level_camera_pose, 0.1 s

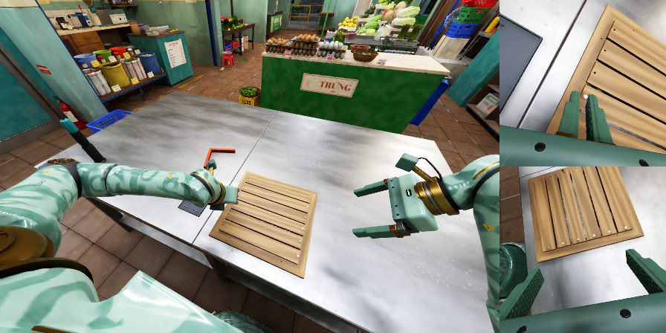R 272 370 208, -54 81 24, 42 1 91, 110. L -70 494 325, 22 88 43, 97 -16 -16, 10. Base. Head 23 46. Camera 562, 0 72 70, 100 0 0
R568592302446581524542501591110 L482623331522588543597484484010 B500500500 E500500

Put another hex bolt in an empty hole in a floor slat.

L474623333532590530594466502010 E501500
